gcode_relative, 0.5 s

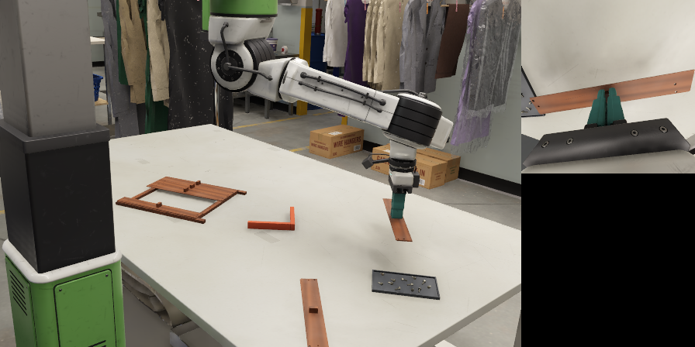R 759 -129 82, 0 0 -100, 71 71 0, 7. Base. Camera -414 -954 644, 61 73 -32, 77 -64 3

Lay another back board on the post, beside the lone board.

G91 G1 X-59.5 Y102.0 Z4.7 A0.2 B0.0 C12.4 S4.6
